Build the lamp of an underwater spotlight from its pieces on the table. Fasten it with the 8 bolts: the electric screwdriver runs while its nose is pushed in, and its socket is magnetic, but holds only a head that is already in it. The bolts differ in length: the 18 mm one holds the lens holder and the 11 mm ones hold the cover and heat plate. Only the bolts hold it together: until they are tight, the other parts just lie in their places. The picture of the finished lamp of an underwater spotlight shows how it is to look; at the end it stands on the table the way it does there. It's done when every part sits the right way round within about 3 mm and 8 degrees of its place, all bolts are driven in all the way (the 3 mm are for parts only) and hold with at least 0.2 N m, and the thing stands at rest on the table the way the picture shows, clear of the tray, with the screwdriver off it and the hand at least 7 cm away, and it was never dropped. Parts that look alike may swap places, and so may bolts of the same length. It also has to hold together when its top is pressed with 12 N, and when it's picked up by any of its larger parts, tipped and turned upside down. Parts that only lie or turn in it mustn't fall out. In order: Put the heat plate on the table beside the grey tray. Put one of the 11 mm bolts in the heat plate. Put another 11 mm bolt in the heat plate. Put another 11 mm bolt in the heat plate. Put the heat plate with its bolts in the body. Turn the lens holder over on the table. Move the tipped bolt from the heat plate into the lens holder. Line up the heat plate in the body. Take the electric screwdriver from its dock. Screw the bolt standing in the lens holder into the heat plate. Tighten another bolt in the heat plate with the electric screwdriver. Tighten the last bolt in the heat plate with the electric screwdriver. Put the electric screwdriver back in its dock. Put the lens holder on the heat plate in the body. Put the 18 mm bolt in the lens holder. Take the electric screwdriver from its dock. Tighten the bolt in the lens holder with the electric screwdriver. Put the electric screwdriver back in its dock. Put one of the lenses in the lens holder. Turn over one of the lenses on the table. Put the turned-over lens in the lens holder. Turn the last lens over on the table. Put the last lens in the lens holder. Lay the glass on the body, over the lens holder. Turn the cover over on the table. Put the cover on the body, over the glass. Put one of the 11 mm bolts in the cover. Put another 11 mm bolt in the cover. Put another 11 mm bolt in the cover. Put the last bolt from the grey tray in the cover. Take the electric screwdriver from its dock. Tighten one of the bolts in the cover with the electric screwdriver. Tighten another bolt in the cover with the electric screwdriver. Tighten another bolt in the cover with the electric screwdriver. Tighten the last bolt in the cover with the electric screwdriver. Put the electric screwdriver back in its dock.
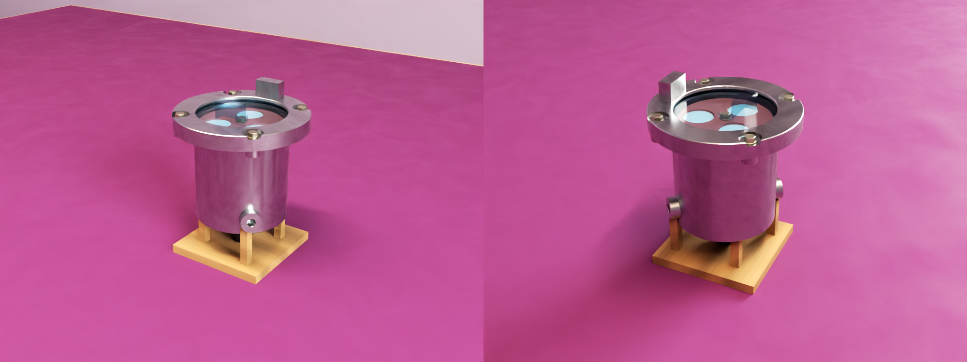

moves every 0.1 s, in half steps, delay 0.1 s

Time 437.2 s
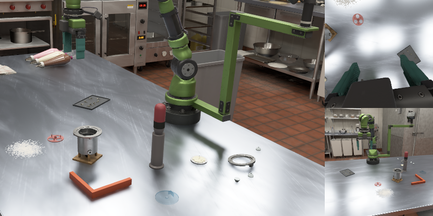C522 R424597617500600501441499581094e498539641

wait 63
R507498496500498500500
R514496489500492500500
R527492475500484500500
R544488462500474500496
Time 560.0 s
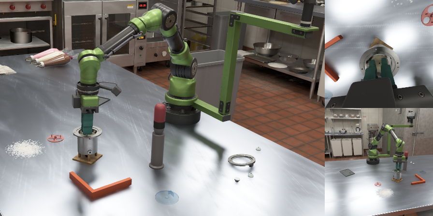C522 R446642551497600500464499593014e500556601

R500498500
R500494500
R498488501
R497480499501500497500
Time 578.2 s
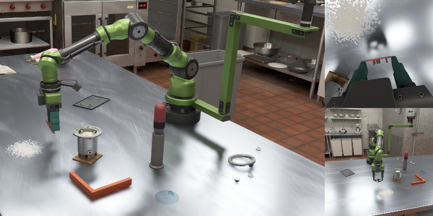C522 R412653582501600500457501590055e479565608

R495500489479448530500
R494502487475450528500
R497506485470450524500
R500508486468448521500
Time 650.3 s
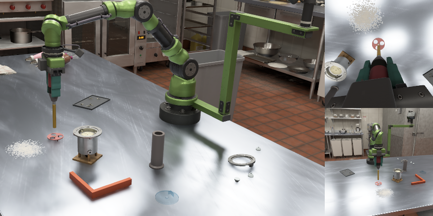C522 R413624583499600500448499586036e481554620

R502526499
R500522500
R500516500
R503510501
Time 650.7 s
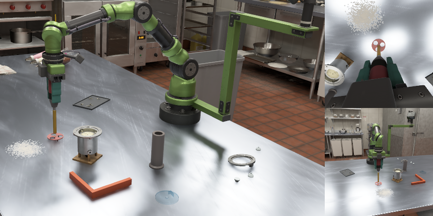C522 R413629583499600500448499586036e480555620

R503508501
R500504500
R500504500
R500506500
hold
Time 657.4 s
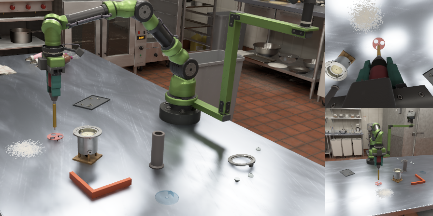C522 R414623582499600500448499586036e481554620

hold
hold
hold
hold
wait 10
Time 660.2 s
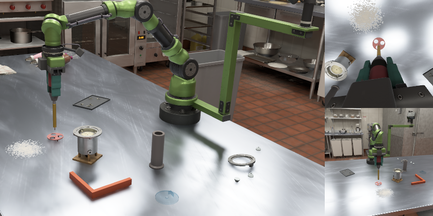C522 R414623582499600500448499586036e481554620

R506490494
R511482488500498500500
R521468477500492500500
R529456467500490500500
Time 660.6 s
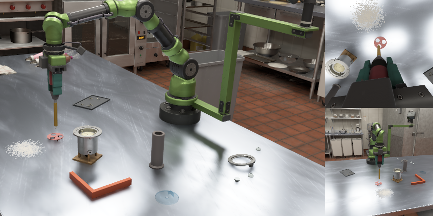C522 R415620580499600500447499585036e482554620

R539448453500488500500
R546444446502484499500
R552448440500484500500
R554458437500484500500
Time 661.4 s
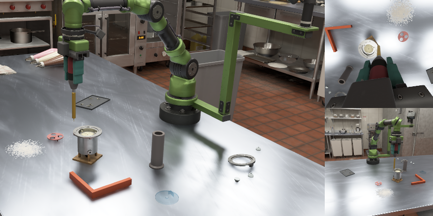C522 R437602555499600500429499570036e490553612

R541506452500486500500
R532512465500490500500
R519512481
R507508493499498498500
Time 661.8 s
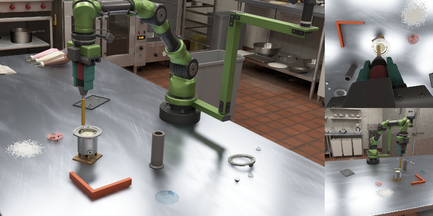C522 R445604546499600501422498563036e493555607

R501504497
hold
hold
hold
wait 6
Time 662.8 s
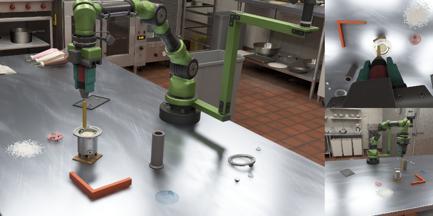C522 R446605545499600500422499562036e492555607

hold
hold
hold
hold
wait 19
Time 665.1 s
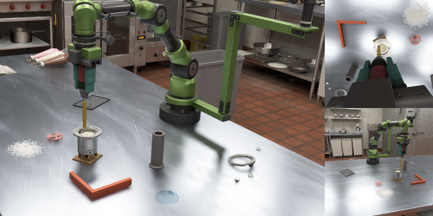C522 R445605545499600500422499562036e492555607

hold
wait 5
R501504502
R501510502
R500516500
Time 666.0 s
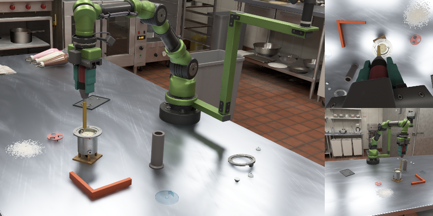C522 R446606545499600500422499562036e493555607

R502520499
R502518499
R500512500
R500506500
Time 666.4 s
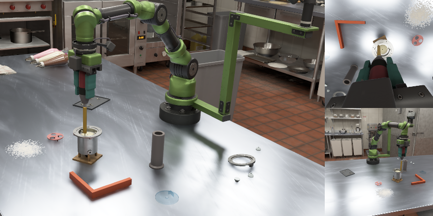C522 R446610545499600500422499562036e493555607

R500502500
hold
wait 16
R502498499
R502500499
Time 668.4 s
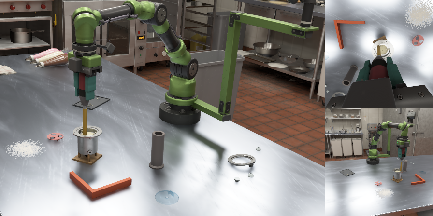C522 R446611545499600500422499562036e493555607

R500502500
hold
R500500500
R500502500
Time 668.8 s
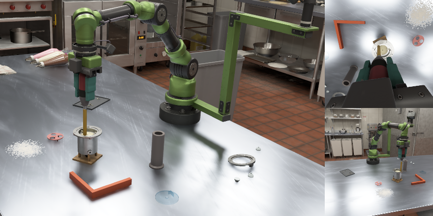C522 R446611545499600500422499562036e493555607

hold
R500502500
R500502500
hold
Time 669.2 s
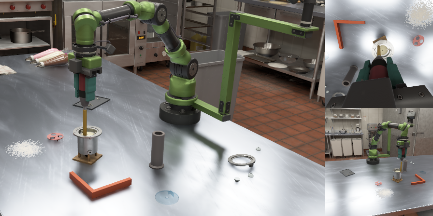C522 R446611545499600500422499562036e493555607

hold
hold
hold
hold
hold
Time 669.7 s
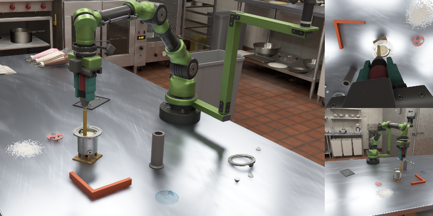C522 R446611545499600500422499562036e493555607

hold
hold
hold
hold
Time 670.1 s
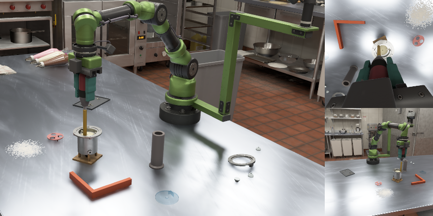C522 R446611545499600500422499562036e493555607

hold
hold
hold
hold
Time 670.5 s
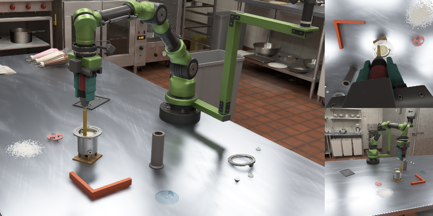C522 R446611545499600500422499562036e493555607

hold
hold
hold
hold
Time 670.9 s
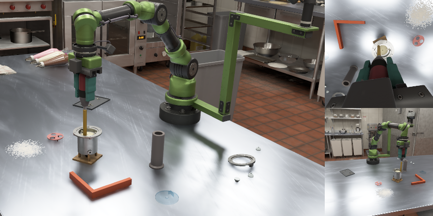C522 R446611545499600500422499562036e493555607

hold
hold
hold
hold
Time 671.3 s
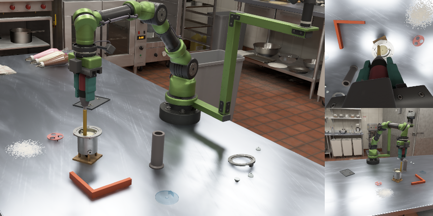C522 R446611545499600500422499562036e493555607

hold
hold
hold
hold
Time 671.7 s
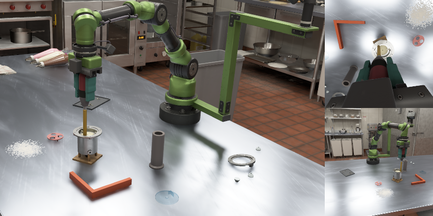C522 R446611545499600500422499562036e493555607

hold
hold
hold
hold
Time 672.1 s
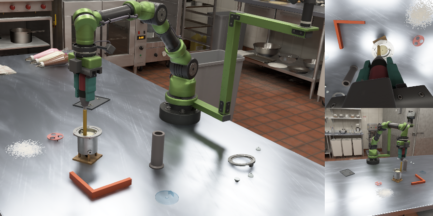C522 R446611545499600500422499562036e493555607

hold
hold
hold
hold
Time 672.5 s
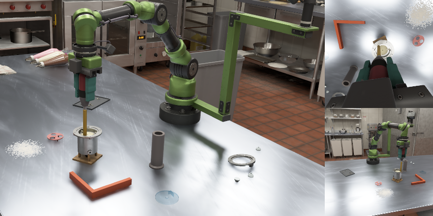C522 R446611545499600500422499562036e493555607

hold
hold
hold
hold
hold
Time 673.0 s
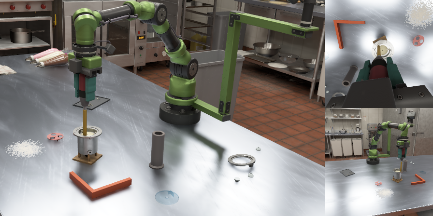C522 R446611545499600500422499562036e493555607

hold
hold
hold
hold
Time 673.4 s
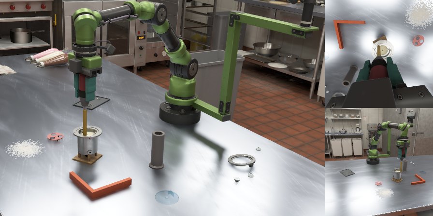C522 R446611545499600500422499562036e493555607

hold
hold
hold
hold
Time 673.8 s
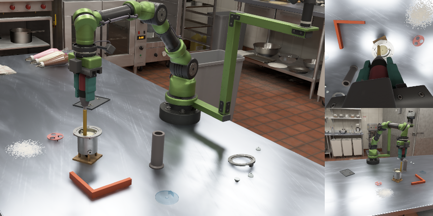C522 R446611545499600500422499562036e493555607

hold
hold
hold
hold
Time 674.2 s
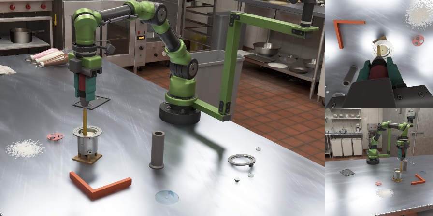C522 R446611545499600500422499562036e493555607

hold
hold
hold
hold
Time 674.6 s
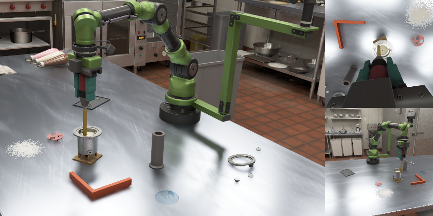C522 R446611545499600500422499562036e493555607

hold
hold
hold
hold
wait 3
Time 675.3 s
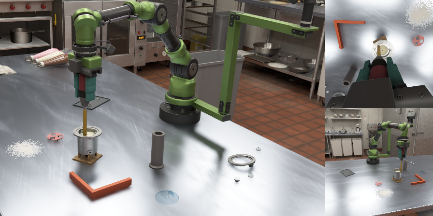C522 R446611545499600500422499562036e493555607

hold
hold
hold
hold
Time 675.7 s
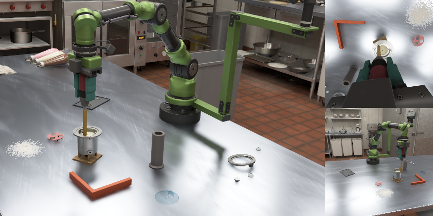C522 R446611545499600500422499562036e493555607

hold
hold
hold
hold
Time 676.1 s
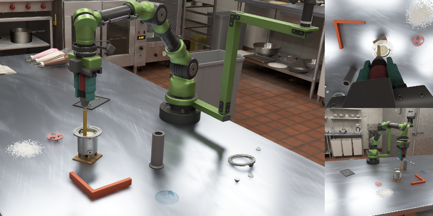C522 R446611545499600500422499562036e493555607

hold
hold
hold
hold
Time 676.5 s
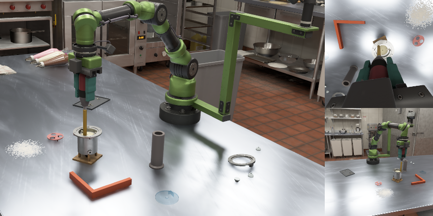C522 R446611545499600500422499562036e493555607

R501500502
hold
R499500503
hold
R500498500
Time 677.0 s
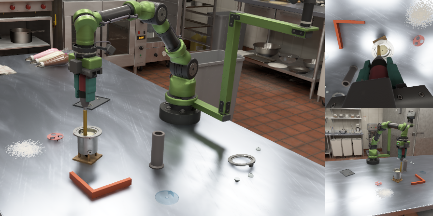C522 R446612545499600500422499562036e493554608

R499498498
hold
R499498498
R501498497
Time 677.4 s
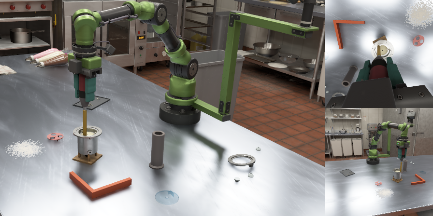C522 R446612545499600500422499562036e493555607

hold
R502498499
R502500499
R503498501
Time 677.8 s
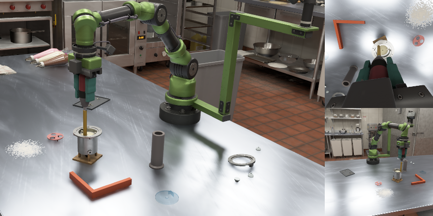C522 R446612545499600501422499562036e493555607

hold
R501498502
R501498502
R499496503
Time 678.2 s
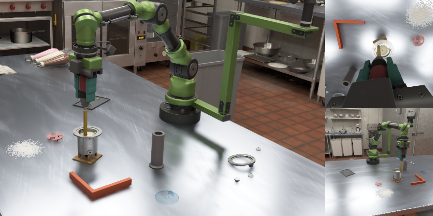C522 R446612545499600500422499562036e493554607

R498496501
R497498499
R499500498
hold
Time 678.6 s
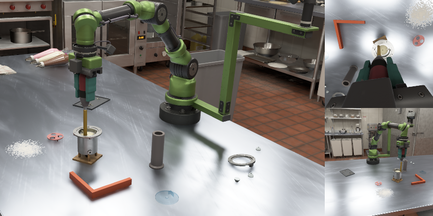C522 R446612545499600500422499562036e493555607

R500500500
R500500500
hold
hold
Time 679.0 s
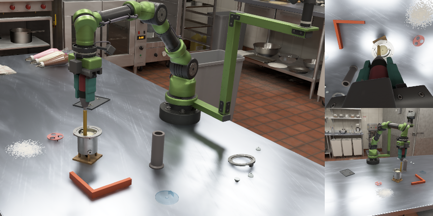C522 R446612545499600500422499562036e493555607

hold
hold
hold
hold
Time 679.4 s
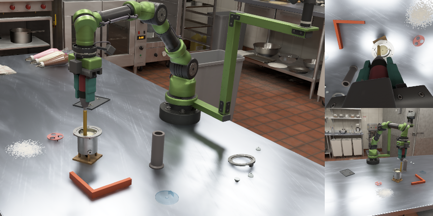C522 R446612545499600500422499562036e493555607

hold
hold
hold
hold
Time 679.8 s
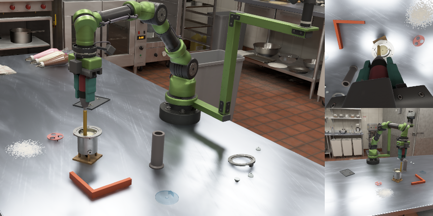C522 R446612545499600500422499562036e493555607

hold
hold
hold
hold
